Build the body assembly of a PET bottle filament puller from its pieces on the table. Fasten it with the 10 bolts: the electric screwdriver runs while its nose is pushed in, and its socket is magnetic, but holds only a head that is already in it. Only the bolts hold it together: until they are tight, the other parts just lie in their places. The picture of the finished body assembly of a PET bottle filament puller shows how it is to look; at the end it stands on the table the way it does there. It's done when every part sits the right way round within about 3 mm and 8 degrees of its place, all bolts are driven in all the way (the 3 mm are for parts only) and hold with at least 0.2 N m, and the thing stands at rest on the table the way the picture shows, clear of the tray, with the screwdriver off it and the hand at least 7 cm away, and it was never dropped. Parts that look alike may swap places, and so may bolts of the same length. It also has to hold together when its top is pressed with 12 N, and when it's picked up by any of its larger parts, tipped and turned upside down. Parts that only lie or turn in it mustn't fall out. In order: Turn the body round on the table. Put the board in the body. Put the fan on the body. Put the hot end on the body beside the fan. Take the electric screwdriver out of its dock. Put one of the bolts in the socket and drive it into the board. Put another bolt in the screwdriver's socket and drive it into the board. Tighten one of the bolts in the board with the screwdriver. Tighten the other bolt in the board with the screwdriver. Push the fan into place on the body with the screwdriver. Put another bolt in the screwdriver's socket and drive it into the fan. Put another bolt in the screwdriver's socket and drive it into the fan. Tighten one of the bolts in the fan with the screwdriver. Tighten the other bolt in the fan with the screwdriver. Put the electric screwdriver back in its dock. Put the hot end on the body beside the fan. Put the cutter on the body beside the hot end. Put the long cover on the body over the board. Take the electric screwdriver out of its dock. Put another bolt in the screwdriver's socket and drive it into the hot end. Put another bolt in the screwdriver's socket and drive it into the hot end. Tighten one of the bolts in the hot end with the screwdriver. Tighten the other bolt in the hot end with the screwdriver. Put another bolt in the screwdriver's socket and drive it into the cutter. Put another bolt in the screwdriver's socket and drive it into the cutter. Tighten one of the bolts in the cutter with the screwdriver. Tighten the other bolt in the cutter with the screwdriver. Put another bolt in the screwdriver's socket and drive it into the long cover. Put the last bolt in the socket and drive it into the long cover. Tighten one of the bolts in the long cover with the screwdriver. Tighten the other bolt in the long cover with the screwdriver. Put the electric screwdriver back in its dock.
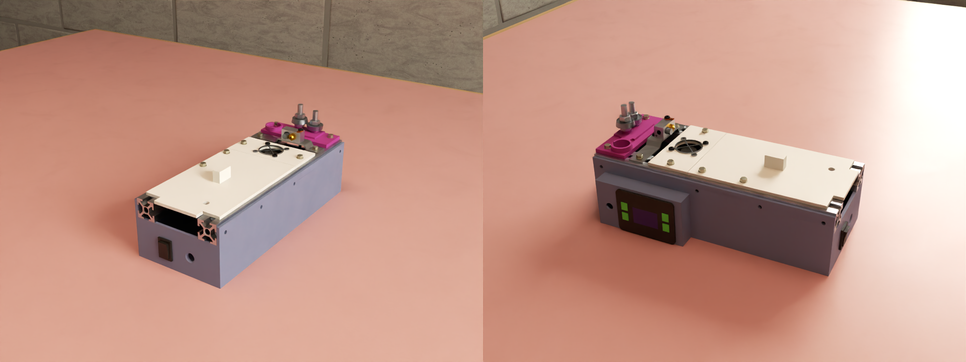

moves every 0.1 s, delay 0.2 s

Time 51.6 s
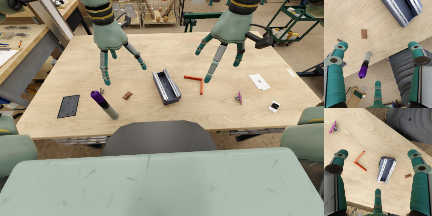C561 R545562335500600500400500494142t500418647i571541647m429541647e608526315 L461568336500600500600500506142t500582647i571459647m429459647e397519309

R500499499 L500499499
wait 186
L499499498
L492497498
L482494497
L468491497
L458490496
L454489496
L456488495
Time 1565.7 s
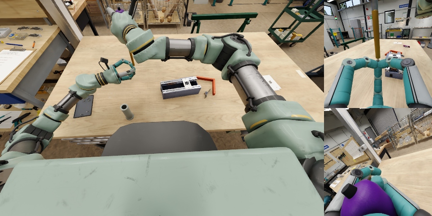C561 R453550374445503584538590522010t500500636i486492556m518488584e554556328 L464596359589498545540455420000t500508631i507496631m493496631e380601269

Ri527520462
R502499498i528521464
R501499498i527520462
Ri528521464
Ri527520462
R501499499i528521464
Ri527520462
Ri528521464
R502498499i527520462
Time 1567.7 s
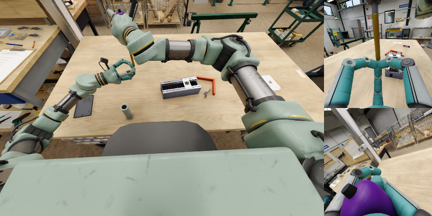C561 R453551373445503584538590522010t500500636i486492556m518488584e554557328 L464596359589498545540455420000t500508631i507496631m493496631e380601269

Ri527520462
Ri528521464
Ri527520462
Ri528521464
Ri527520462
Ri528521464
Ri527520462
Ri528521464
Ri527520462
Ri528521464
Rt500502499i527520462
Ri528521464
Ri527520462
Ri528521464
Ri526520462
Ri528521464
Ri527521462
Ri528521464
Ri526521462
Ri528521464
Ri527520462
Ri528521464
Ri527520462
Ri528521464
Ri527520462
Ri528521464
Ri527520462
Ri528521464
Ri527520462
Ri528521464
Ri527520462
Ri528521464
Ri527520462
Ri528521464
Ri527520462
Ri528521464
Ri527520462
Ri528521464
Ri526521462
Ri528521464
Ri526521462
Ri528521464
Ri527520462
Ri528521464
Ri527520462
Ri528521464
Ri527520462
Ri528521464
Ri527520462
Ri528521464
Ri527520462
Ri528521464
Ri527520462
Rt500502498i528521464
Ri527520462
Ri528521464
Ri527520462
Ri528521464
Ri527520462
Rt500501500i528521464
Ri527520462
Ri528521464
Ri527521462
Ri528521464
Ri526521462
Ri528521464
Ri527520462
Rt500502500i528521464
Ri527520462
Ri528521464
Ri527520462
Rt500503499i528521464
Ri527520462
Ri528521464
Rt500503498i527520462
Ri528521464
Ri527520462
Ri528521464
Ri527520462
Ri528521464
R501496498499500500500i527520462
R501493497i528521464
R501492496i527520462
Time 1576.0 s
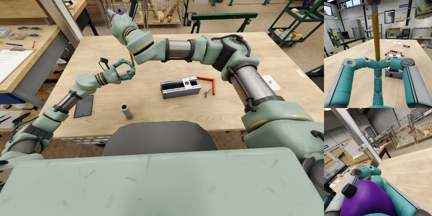C561 R452551374445503584539590522009t500500636i486492556m518488584e554557328 L464596359589498545540455420000t500508631i506496631m493496631e380601269

Ri528521464
Ri527520462
Ri528521464
Ri527520462
Ri528521464
Ri526521462
Ri528521464
Ri526521462
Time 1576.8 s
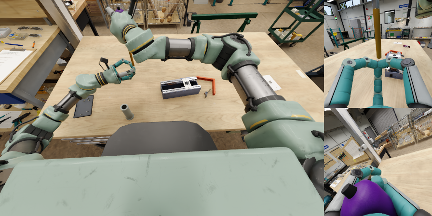C561 R452549373445503584538590522010t500499637i486492556m518488584e554556328 L464596359589498545540455420000t500508631i507496631m493496631e380601269

Ri528521464
Ri527521462
Ri528521464
Ri527520462
Rt500502499i528521464
Ri527520462
Ri528521464
Ri527520462
Ri528521464
Ri527520462
Ri528521464
Ri527520462
Rt500501500i528521464
Ri526521462
Ri528521464
Ri526521462
R502500500i528521464
R502502501i527521462
R502505502i528521464
R502505502t500502499i527520462
R501504501i528521464
R501504501i527520462
R501503500t500503498i528521464
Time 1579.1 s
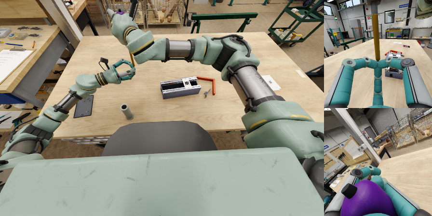C561 R453551374445503584538590521010t500499637i486492556m518488584e554557328 L464596359589498545540455420000t500508631i506496631m493496631e380601269

Ri527520462 Lm504502498
R501502499i528521464
Ri527520462
R501502499i528521464
Ri527520462
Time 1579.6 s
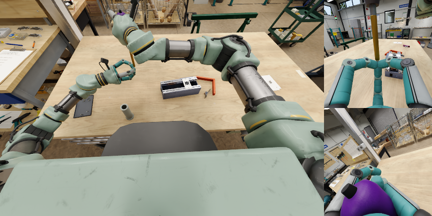C561 R453552375445504584539590521010t500500636i486492556m518488584e555557328 L464596359589498545540455420000t500508631i506495631m493496631e380601269

R501502499i528521464 Lt500498499
Ri527520462 Lt500497498i497504496m505504497
R502502499i528521464 Li496506495m507504496
R502502499i527520462 Lt500496498i495506495
Ri528521464
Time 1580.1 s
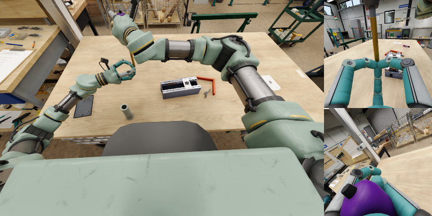C561 R453552375446505584539590520010t500500636i486492556m518488584e554557328 L464596359589498545540455420001t500508632i506494632m492495631e380601269

R501502499i527520462 Lt500496497
Ri528521464 Li496506494
Ri527520462
Ri528521464
Ri527520462 Li496507494
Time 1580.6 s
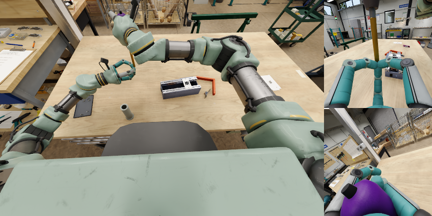C561 R453553375445505584539590520010t500500636i486492556m518488584e554557328 L464596359589498545540455420000t500508632i505494632m492496631e380601269

Ri528521464
Ri527520462
Ri528521464
Ri527520462
Ri528521464
Ri527520462
Rt499502500i528521464
R502499497i527520462 Lm507502497
R502495496i528521464 Li497508494
R502490496i527520462
R501487496i528521464
R501484496i527520462
R501481497t499503498i528521464 Lt500498499i498503498m501500500
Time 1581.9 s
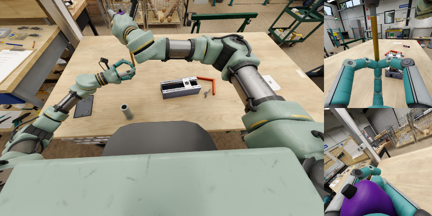C561 R453551374445504584539590521010t500499637i486492556m518488584e555557328 L464596359589498545540455420000t500508632i506496631m494496631e380601269

R501483498i527520462 Lm501501498
R501489498i528521464
Ri527520462
Ri528521464 Lm502501499
Ri527520462
